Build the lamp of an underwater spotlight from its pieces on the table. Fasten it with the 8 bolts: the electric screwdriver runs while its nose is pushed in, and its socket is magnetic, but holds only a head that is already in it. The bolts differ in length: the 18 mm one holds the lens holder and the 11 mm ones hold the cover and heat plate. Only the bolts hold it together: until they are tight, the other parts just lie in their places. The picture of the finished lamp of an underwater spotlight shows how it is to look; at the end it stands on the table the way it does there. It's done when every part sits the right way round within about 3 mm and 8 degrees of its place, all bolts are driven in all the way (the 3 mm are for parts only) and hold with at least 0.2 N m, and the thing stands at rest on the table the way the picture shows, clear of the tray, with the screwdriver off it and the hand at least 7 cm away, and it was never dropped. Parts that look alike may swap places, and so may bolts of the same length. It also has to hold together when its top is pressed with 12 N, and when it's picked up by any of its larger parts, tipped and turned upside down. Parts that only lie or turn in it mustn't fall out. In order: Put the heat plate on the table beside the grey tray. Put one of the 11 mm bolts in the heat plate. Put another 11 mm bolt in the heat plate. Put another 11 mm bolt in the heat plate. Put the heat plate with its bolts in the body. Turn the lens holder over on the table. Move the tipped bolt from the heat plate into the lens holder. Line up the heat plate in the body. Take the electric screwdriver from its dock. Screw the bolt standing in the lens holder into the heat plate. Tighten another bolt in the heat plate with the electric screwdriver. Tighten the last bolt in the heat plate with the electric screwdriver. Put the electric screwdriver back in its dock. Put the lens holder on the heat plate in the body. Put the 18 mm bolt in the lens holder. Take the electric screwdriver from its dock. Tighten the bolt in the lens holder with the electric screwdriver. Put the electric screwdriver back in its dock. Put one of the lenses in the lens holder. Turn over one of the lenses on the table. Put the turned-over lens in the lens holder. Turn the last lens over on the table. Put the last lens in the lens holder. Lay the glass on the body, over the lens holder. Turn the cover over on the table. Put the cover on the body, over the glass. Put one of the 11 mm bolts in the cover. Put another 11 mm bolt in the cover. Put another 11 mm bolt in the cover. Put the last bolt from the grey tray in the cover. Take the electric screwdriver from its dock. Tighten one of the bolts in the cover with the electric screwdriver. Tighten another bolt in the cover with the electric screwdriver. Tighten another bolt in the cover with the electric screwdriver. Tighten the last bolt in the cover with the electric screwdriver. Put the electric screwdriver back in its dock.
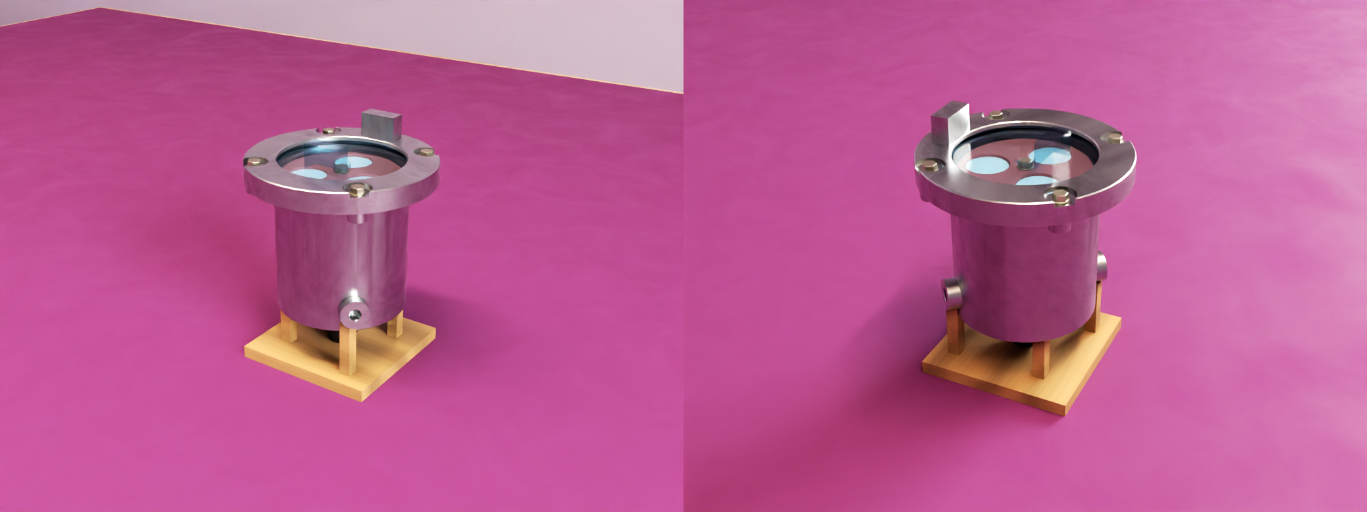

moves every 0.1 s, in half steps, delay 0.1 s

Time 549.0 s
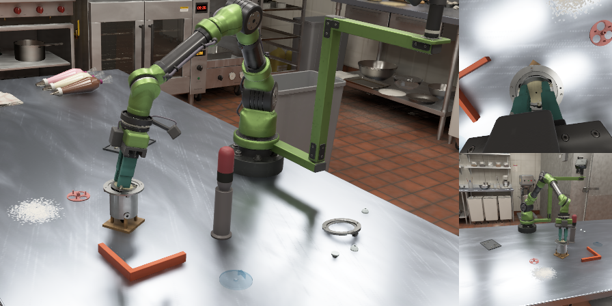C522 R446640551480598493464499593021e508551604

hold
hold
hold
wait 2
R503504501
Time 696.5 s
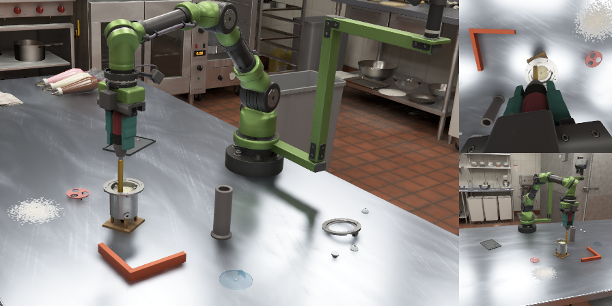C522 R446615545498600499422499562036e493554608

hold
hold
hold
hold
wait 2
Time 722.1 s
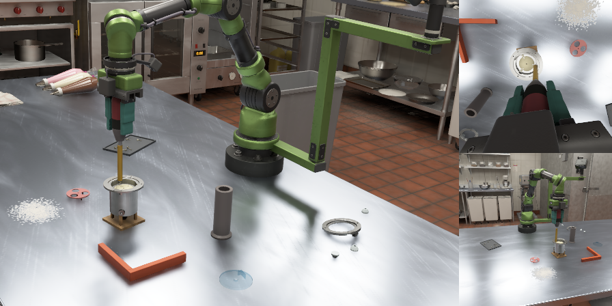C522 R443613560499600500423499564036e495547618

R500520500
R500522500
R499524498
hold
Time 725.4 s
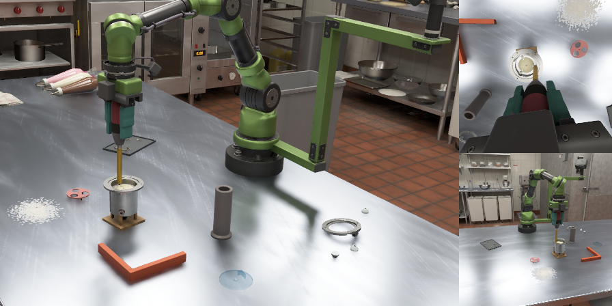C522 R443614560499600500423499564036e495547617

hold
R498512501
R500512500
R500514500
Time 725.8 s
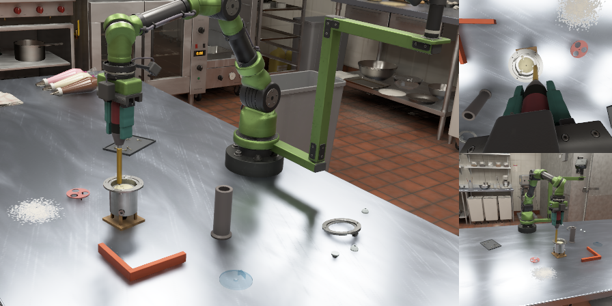C522 R443615560499600500423499564036e495547617

R500516500
R500518500
R500520500
R500520500
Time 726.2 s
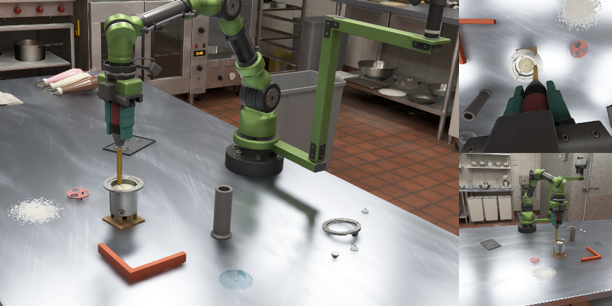C522 R443615560499600500423499564036e495547617

R501522502
hold
R500522500
R500524500
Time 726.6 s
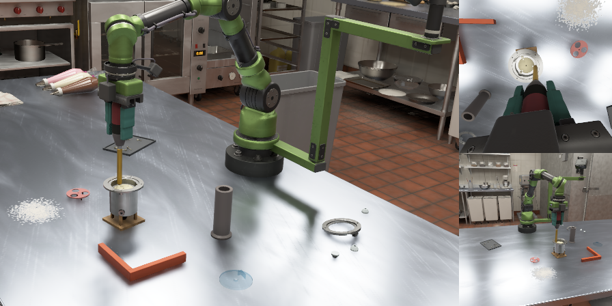C522 R443615560498600500423498564036e495547617

hold
hold
hold
hold
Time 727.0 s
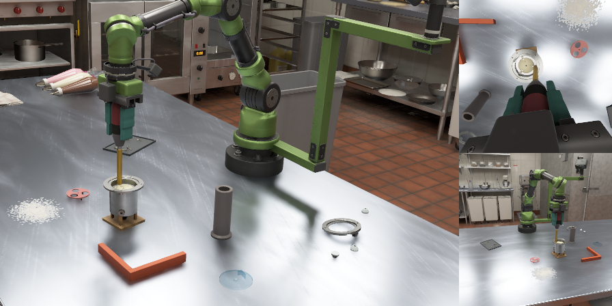C522 R443615560498600500423498564036e495547617

hold
R500524500
hold
R501526502
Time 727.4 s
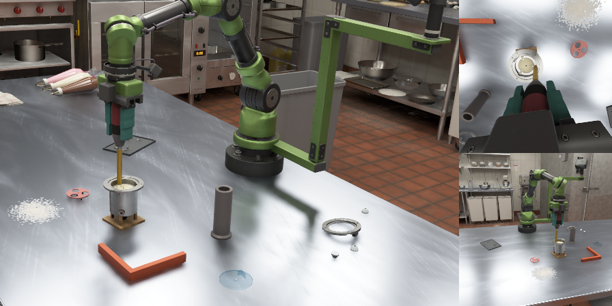C522 R443615560498600501423498564036e495547617

hold
R500526500
R500528500
hold
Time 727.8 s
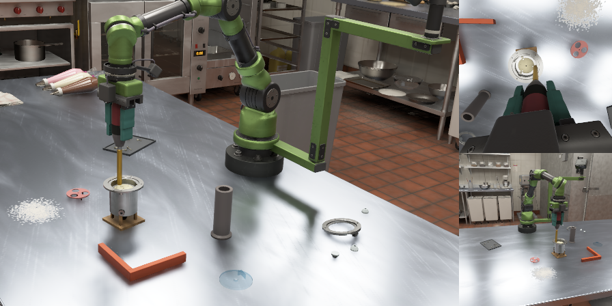C522 R443615560498600500423498564036e495547617

hold
hold
R502526499
hold
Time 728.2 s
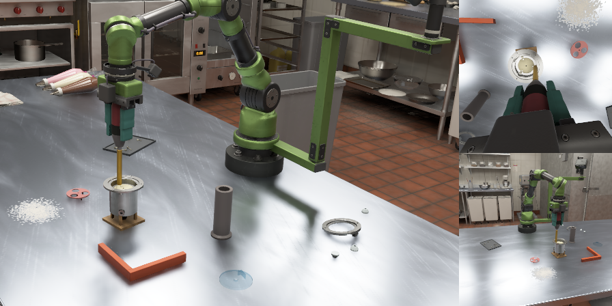C522 R443616560498600501422498563036e495547617

hold
hold
hold
hold
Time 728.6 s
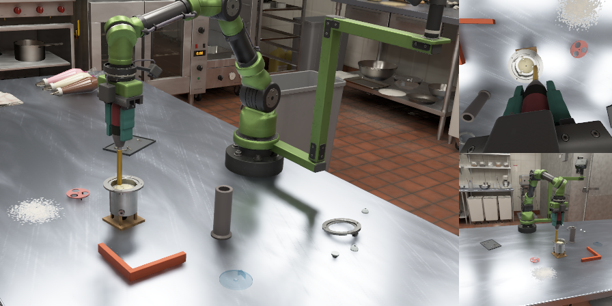C522 R443616560498600501423498564036e495547617

hold
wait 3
R502524499
R503522498501500502500
R506518494504500502500
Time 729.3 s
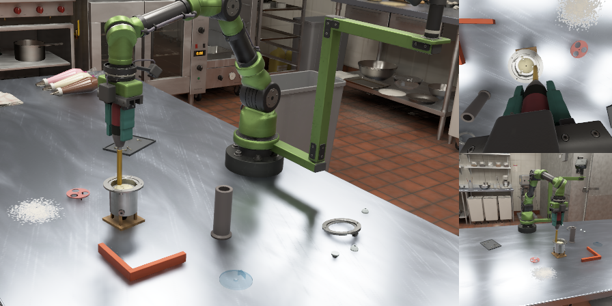C522 R443616560498600501423498564036e495547617

R505510492507500503500
R506504491508500505500
R506498491508500505500
R505490492507500503500
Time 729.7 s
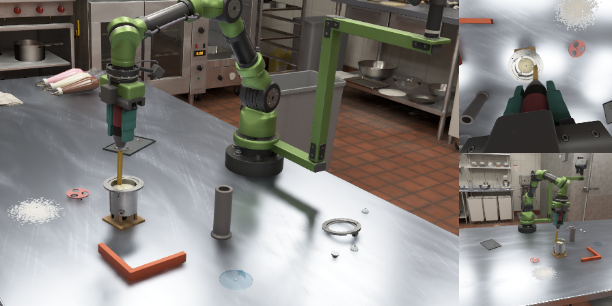C522 R444615559495600506423492564036e496548615

R503480493
R502468496
R503468498
R502476496
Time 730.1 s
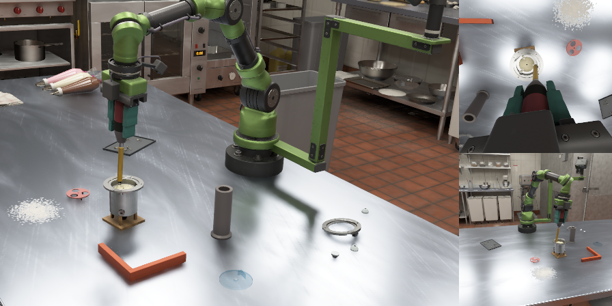C522 R445611557493599509423489564036e497549613

hold
R500496500
hold
hold
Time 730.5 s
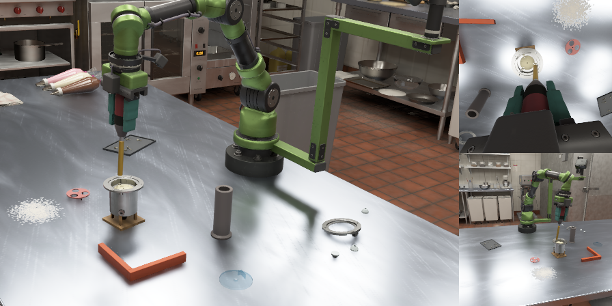C522 R445608557493599509423489563036e497549613

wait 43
R506500501
R514500503497500499500
R522502498492500495500
R533506488487500491500
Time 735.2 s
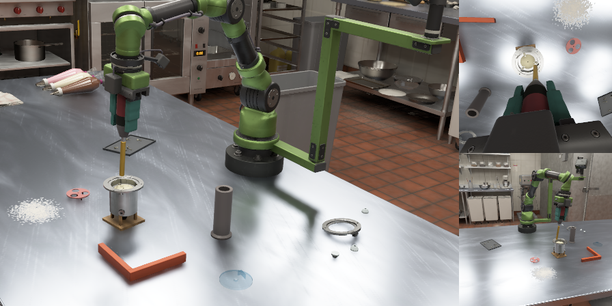C522 R446609557494599508423490563036e498548614

R532512487488500493500
R516514492492500495500
R505512497
R502510499
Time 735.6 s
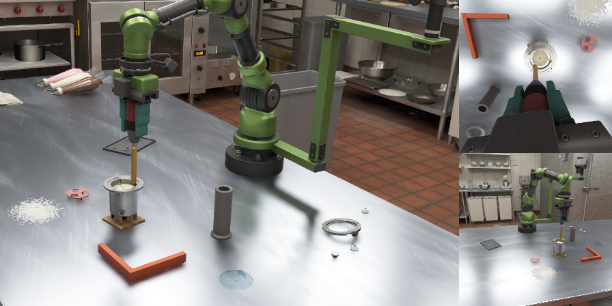C522 R452611555498600500423499564036e499546617

R503508501
R503506501
R502504499
R502506499
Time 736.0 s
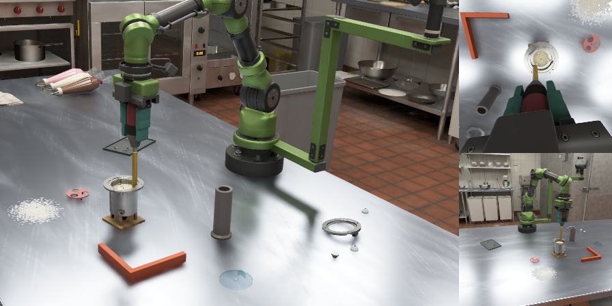C522 R452613555498600500423499564036e499546617

R501506502
R501506502
hold
R502506499
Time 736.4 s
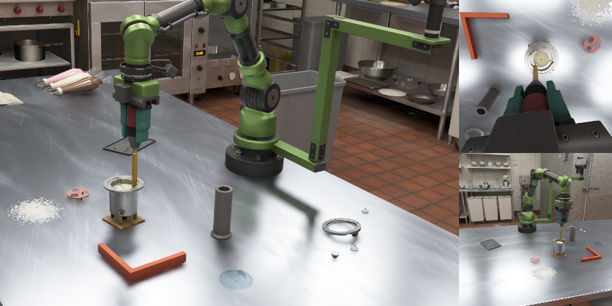C522 R452614555498600500423499564036e499546617

hold
hold
hold
hold
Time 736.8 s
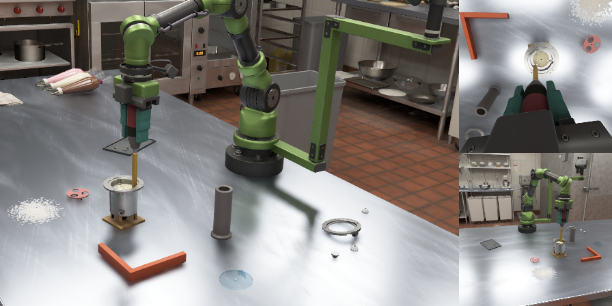C522 R452614555498600500423499564036e499546617

R502504499
R502502499
R502500499
R503502501
